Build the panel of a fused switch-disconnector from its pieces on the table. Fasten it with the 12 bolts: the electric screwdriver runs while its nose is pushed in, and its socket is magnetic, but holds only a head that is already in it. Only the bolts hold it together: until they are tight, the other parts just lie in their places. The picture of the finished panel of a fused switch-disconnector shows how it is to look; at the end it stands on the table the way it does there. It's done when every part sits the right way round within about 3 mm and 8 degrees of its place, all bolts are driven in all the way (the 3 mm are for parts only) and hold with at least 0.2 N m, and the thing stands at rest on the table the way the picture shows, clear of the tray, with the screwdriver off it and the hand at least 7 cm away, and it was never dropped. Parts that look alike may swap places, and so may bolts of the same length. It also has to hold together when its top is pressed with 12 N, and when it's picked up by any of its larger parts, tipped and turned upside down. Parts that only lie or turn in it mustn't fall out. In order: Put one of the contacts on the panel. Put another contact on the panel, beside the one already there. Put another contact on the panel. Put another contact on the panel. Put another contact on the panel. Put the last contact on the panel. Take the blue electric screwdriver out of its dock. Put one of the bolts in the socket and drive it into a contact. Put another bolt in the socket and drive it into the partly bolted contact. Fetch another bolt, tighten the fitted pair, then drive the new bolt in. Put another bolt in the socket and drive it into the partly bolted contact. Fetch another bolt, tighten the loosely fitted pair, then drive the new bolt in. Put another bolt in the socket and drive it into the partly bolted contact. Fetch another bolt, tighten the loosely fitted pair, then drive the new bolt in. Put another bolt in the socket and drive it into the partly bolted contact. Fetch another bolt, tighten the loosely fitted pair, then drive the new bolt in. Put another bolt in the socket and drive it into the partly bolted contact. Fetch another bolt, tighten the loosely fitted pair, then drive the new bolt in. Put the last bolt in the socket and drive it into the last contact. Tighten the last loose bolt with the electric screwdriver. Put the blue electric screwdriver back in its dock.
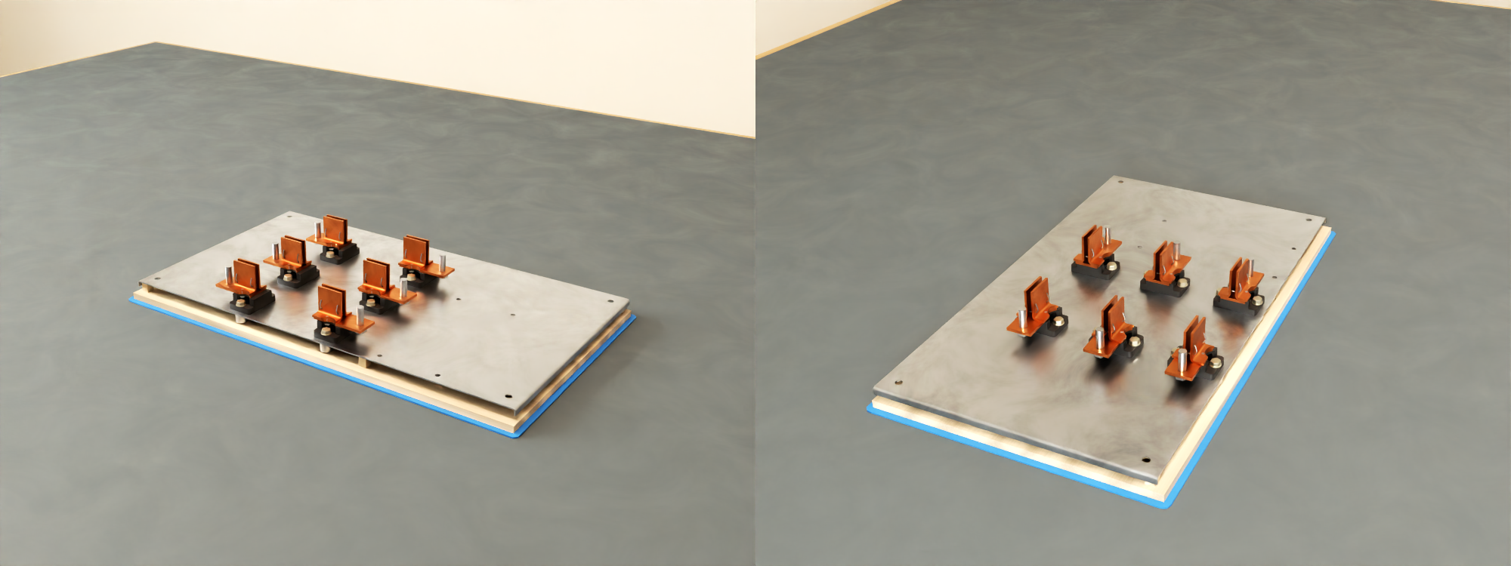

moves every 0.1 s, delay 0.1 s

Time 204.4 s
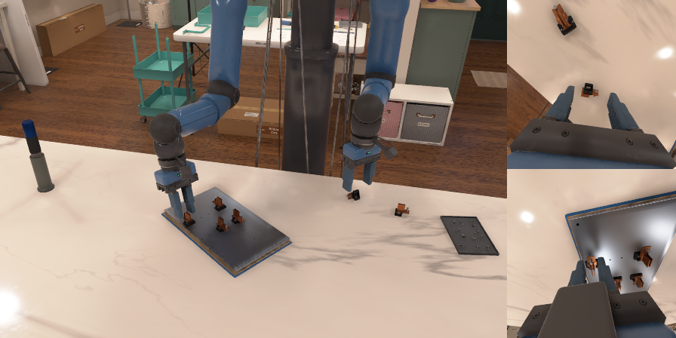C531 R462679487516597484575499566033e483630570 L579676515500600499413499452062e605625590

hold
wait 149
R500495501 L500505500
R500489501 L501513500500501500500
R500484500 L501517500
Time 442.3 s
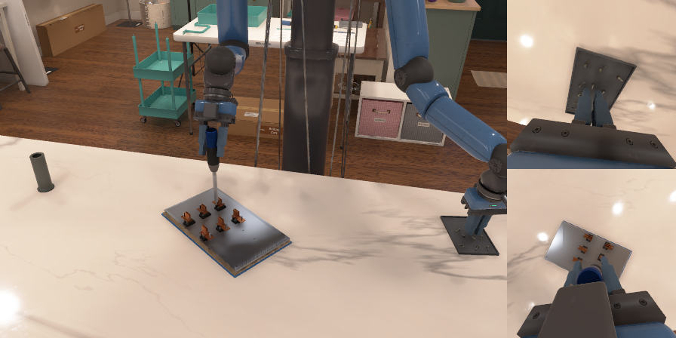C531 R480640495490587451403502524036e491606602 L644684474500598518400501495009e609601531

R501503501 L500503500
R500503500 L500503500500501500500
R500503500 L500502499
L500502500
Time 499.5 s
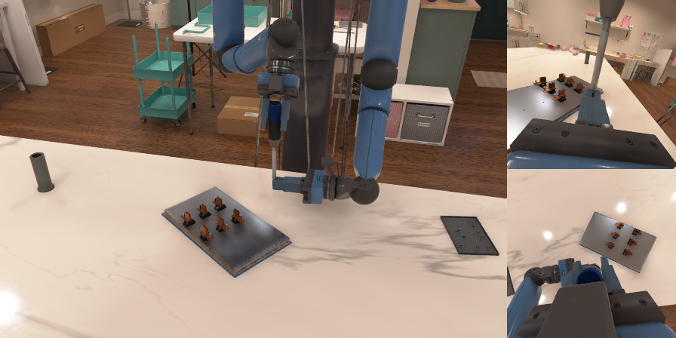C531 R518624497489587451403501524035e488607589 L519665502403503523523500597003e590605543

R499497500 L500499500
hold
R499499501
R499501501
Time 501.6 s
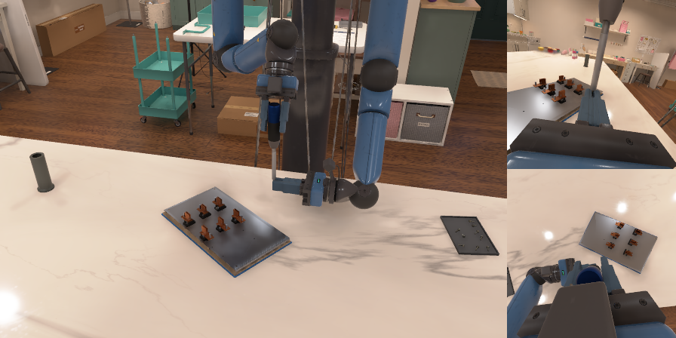C531 R518625497490586451403502524035e488607590 L519665501403501523523500597003e589604539

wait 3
L500498500
R500498500
R500498500499500500500 L500497500
hold
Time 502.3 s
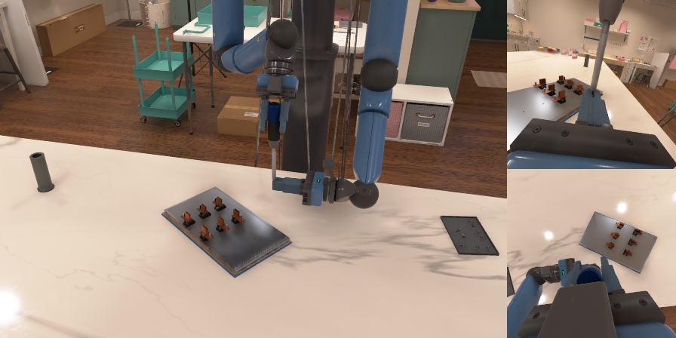C531 R518625497490586451403502524035e488607590 L519665501403501523523500597003e589604539

hold
hold
hold
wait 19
L500500500500500501514
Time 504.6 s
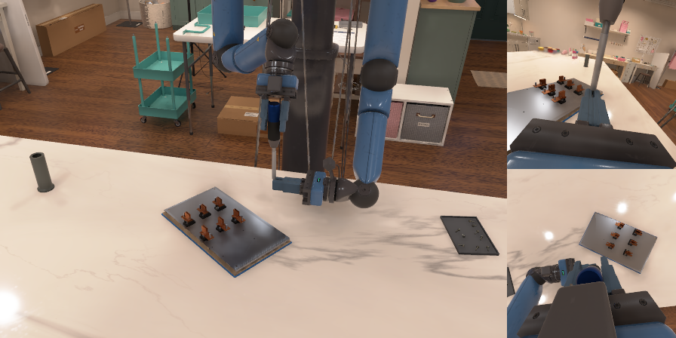C531 R518624497490586450403502523035e488607590 L519665501403501523523500597003e589604540

L500500500500500501511
hold
hold
hold
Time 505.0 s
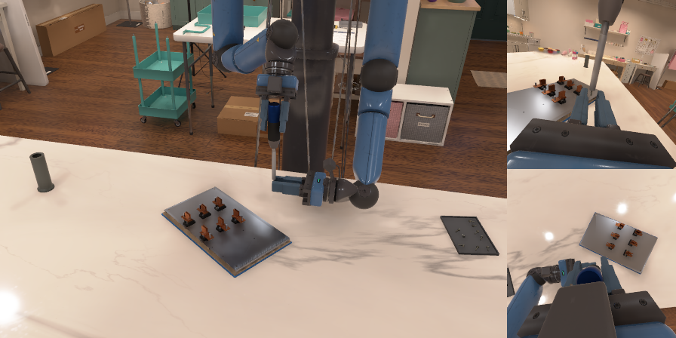C531 R518625497490586450403502523035e487607590 L519665501403501523523500597017e589604539

hold
hold
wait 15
R499493500
R497487499
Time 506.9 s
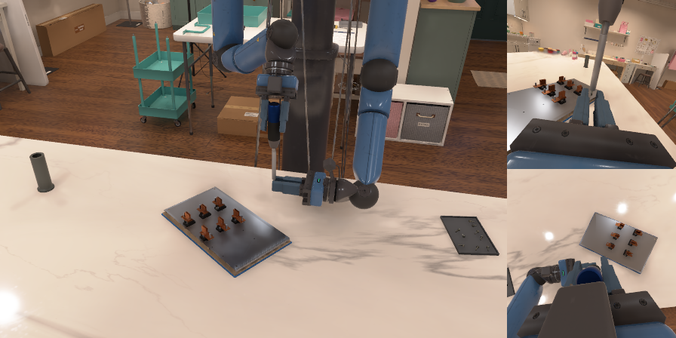C531 R518625497490586450403502524035e487607590 L519665501403501523523500597014e589604539

R486490498
R471499496
R458506495 L507499499
R452508494 L516500497500500499497
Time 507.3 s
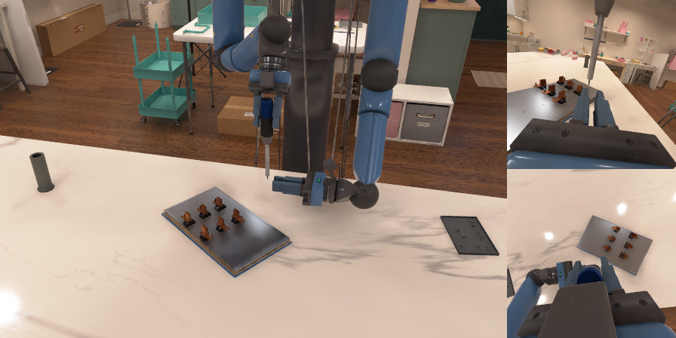C531 R513621497490586450403502523035e488607591 L519665501403501523523500597014e589604539

R451509493 L527501494496503498509
R453510493 L537502493490508496500
R456510493 L545504492483513493497
R459510494 L550505492479516492500
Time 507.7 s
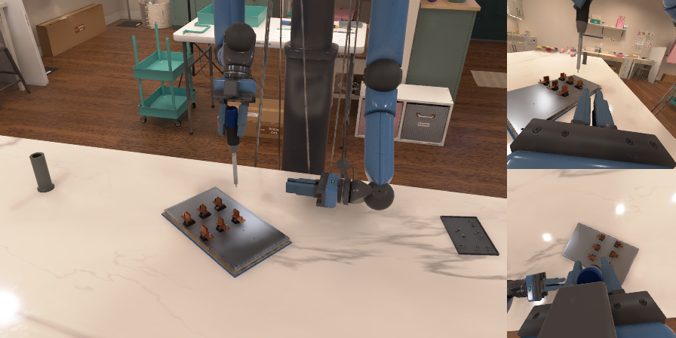C531 R490626493491586450403503523035e489606596 L530665499404506528528506596013e592604537

R468511497 L553506491477518491500
R480512499 L554507490476518490509
R490512500 L554507490476518490500
R495512500 L555507490476518490500
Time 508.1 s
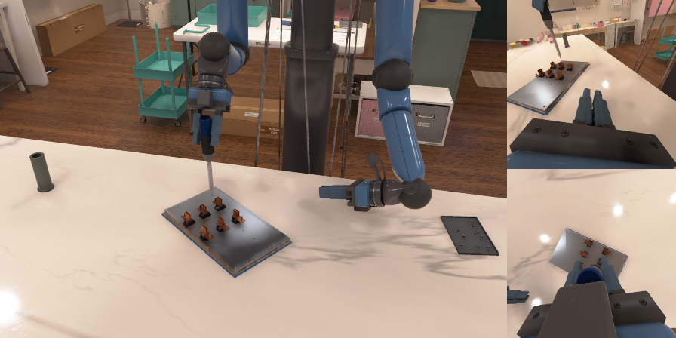C531 R476632491490586450403503523035e491606596 L553668495415530544552531579008e597603533

R498513500 L556506488476519490500
R499512500 L555506487476519490497
R500508500 L555507486476518490500
L555506486476518490500
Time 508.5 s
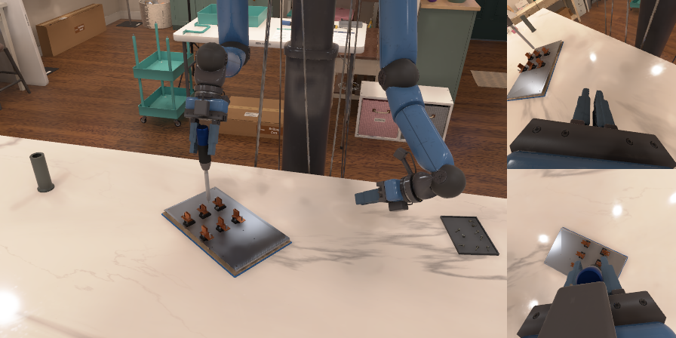C531 R475637491490586450403502524035e491606597 L577671490434558548575545548012e600602532

L555505485476518490509
R500499501 L555505485476518490500
L556505484476518490500
L556505483476518490500
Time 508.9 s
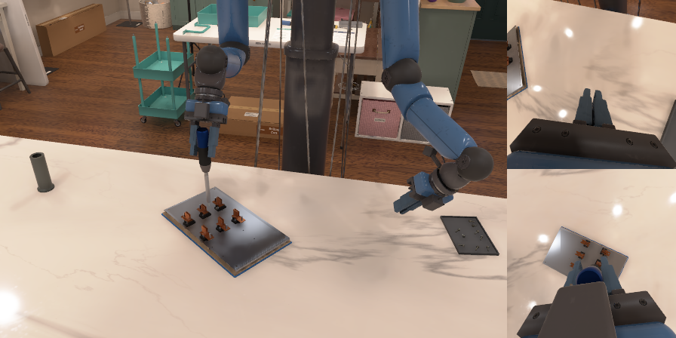C531 R475638491490586450403502524035e491606598 L601673483456582537589544510009e603603534

L555505482476518490497
L554505482476518489500
L554503481475518489500
L553502481476518490504
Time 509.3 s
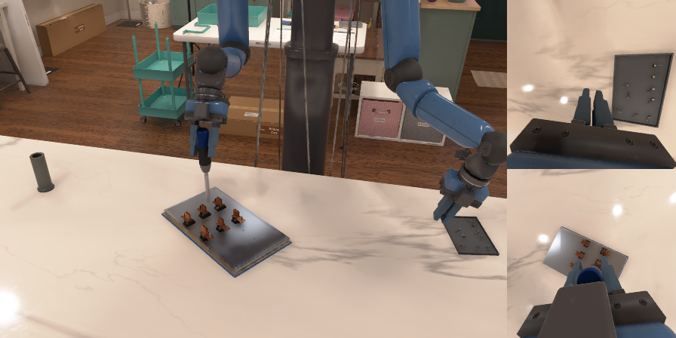C531 R475638491490586450403502524035e492606598 L625675476476596513592527473005e605604538

L546504484479515491500
L536508488484512493500
L521512493490508495500
L509513497
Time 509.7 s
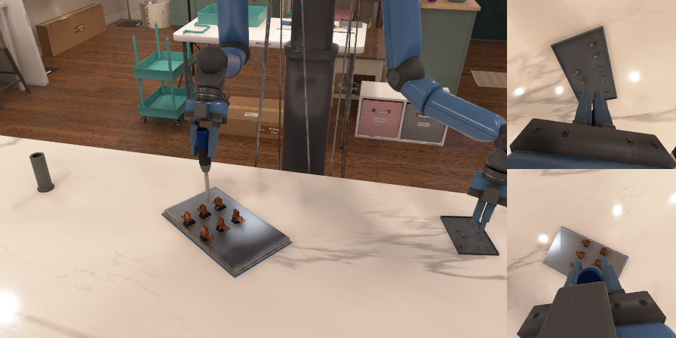C531 R475638491490586450403502524035e492606598 L645677469488598488585504448009e608604541

L502510500498501499500
hold
hold
hold
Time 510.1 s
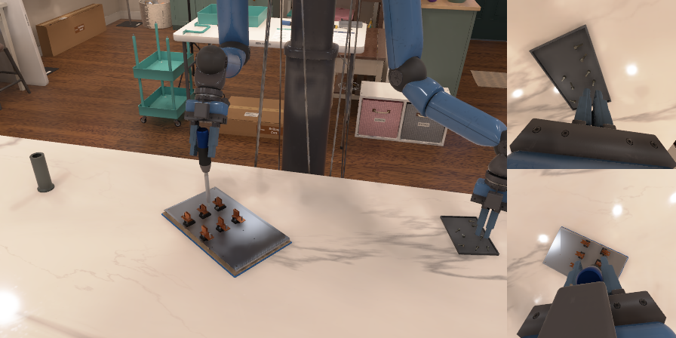C531 R475638491490586450403502524035e492606598 L648682468489598484583500445009e608604541

L500500500
hold
hold
hold
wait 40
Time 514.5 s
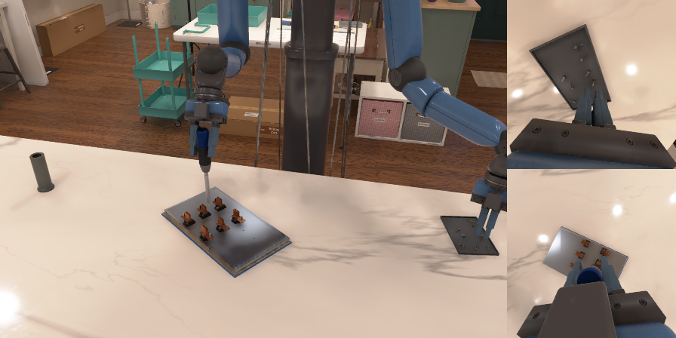C531 R475638491490586450403502524035e492606598 L648681468490598484583500445009e608604541

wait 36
R500499500
R499502499 L501503501500499500500
R498505498 L502506502
R498506499 L502506502500499500500
R499506500 L501505501500498500500
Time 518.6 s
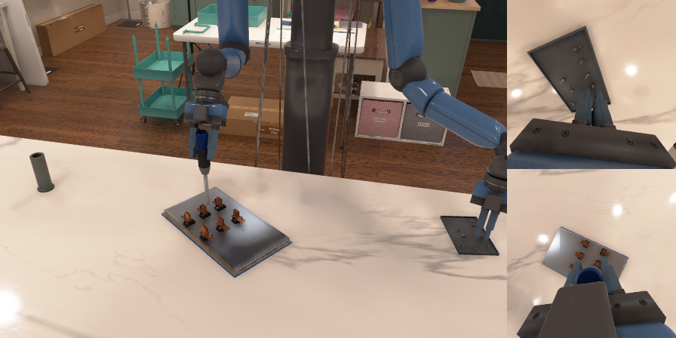C531 R474640490490586450403502524035e492606597 L648683469490598484584500446009e609604540

R500505501 L501504501
R500504501 L500503500500499500500
R501503500 L500503500
R501503500 L500503500
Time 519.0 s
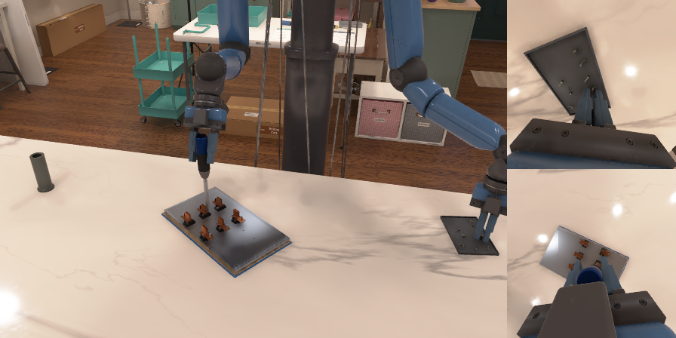C531 R474643491490586450403502524035e492606598 L648685469490598483585500448009e609604540

R500502500 L501502500
R500501501 L500502500
hold
R500499501 L500501500
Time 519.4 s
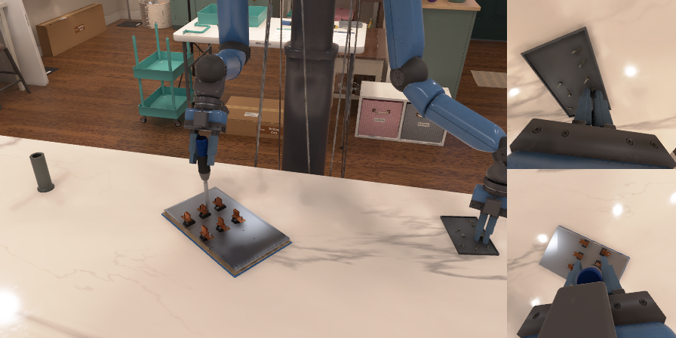C531 R474644490490586450403502524035e492606598 L648686469490598483585500448009e609603540

L500501500
R500499501 L499501500
R499500501
R499500500
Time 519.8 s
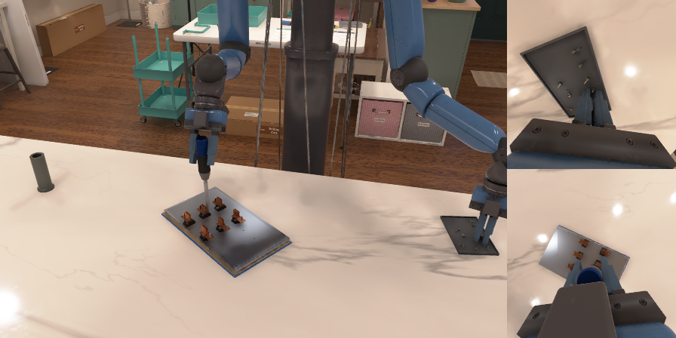C531 R474644491490586450403502524035e492606598 L648687469490598483585500448009e609603540

R499500499
hold
R500499499500500501500
R502499500
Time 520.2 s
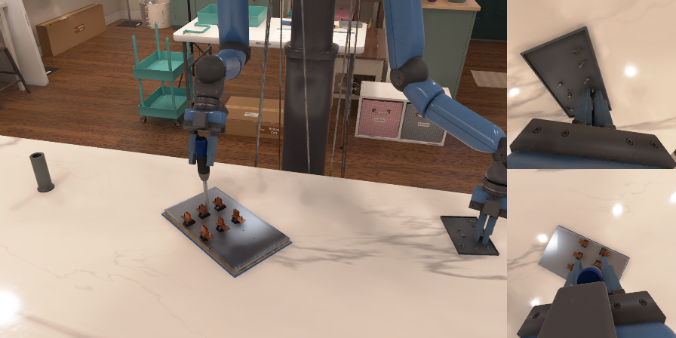C531 R473644490490586450403502524035e492606598 L648687469490598483585500448009e609603540

R503499501
hold
R500499501
R499499501
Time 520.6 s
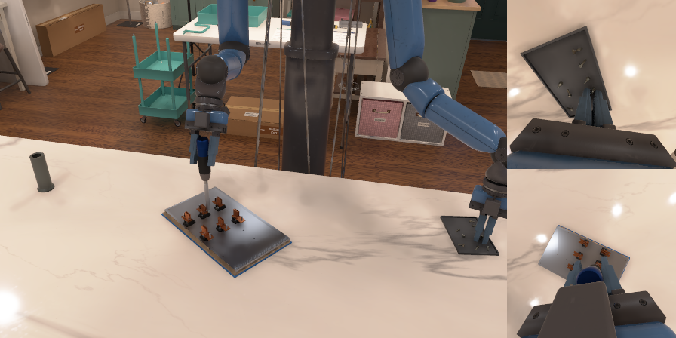C531 R474644490489586450403501524035e492606598 L648687469490598483585500447009e609603540

R498499501
R498499500
hold
R501500500
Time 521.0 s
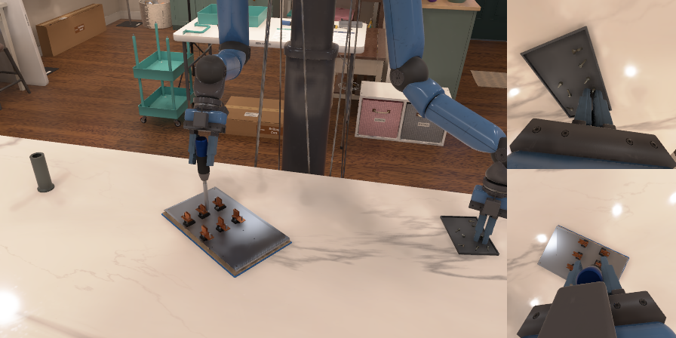C531 R473644491489586450403502524035e492606598 L648687469490598483585500447009e609603540

R501501500
R501501500
hold
hold
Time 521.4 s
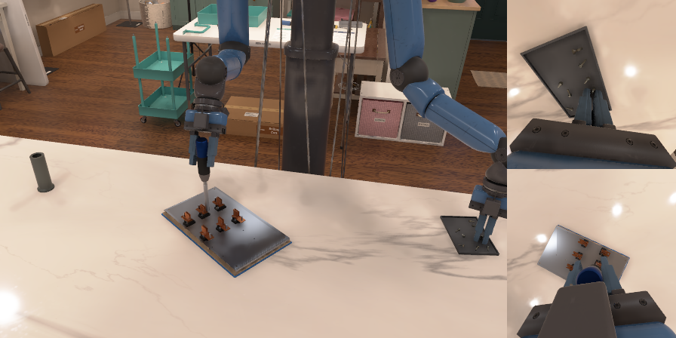C531 R474645491489586450403502524035e492606598 L648687469490598483585500447009e609603540

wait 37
L500501501500500500497
R501500500
hold
R501500500
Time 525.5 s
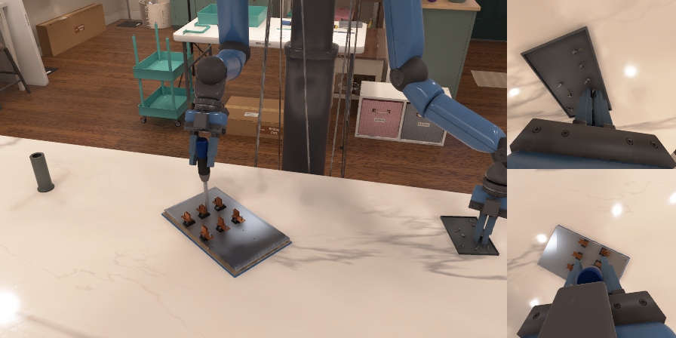C531 R474645490489586450403502524035e492606598 L648687469490598483585500447002e609603540

hold
R501500501
L501501500500500500496
R500500501
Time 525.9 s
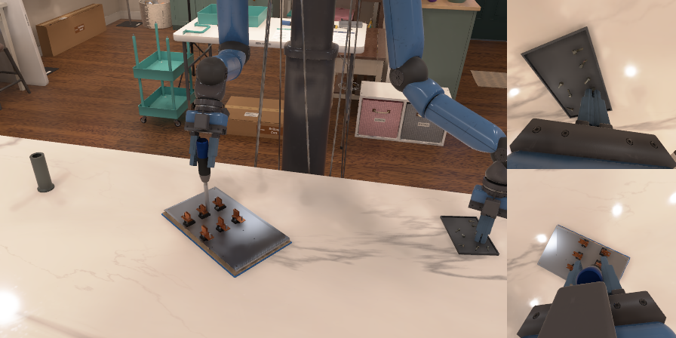C531 R474645490489586450403502524035e492606598 L648687469490598483585500447003e609603540

R500500500
R500500499 L500501500500500500509
R500501498
R501501499
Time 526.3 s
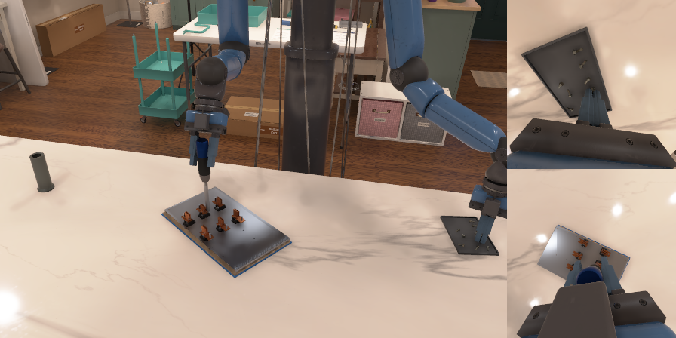C531 R474645491489586450403502524035e492606598 L648687469490598483585500447002e609603540

R501501501
R501501502
R501501502 L500501500500499500509
hold
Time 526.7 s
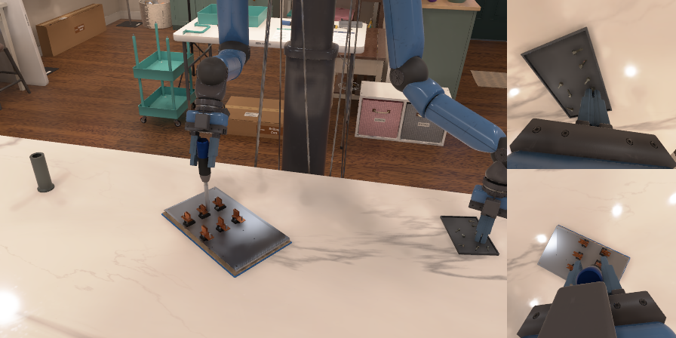C531 R474645491489586450403501523035e492606599 L648687469490598483585500447002e609603540

R499501500 L500501500500500500500
R498501499
R498501499
R500501499
